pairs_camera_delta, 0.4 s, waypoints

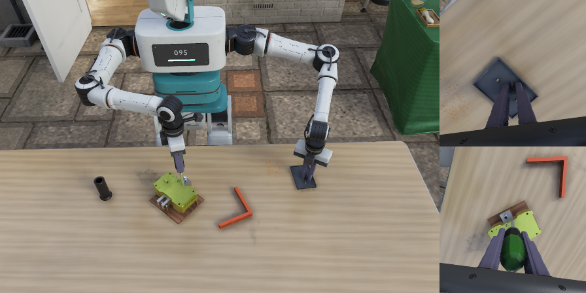R -141 62 1256, 2 67 74, 23 72 -66, 32. L 346 118 1435, 3 67 75, 87 35 -34, 14. Base. Camera 1173, -3 -67 -75

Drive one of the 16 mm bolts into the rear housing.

R: position x=+0 y=+5 z=+6 rotation rx=+0.2 ry=+0.5 rz=+0.1 grip=-32 | L: position x=+0 y=+1 z=+0 grip=-5 | base forward=+0 left=+0 turn_left=+0.0
